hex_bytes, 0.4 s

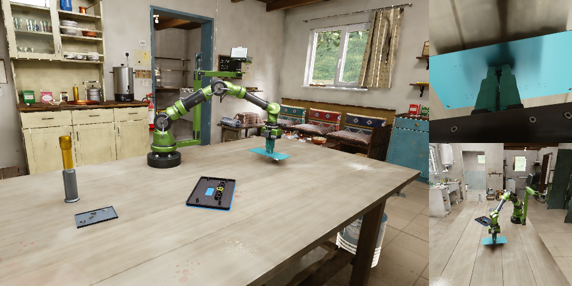R 306 375 1303, 0 100 0, 69 0 -72, 7. Camera 438, 1 25 97, 100 -3 0

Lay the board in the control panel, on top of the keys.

5D29076C97F7807573FFF
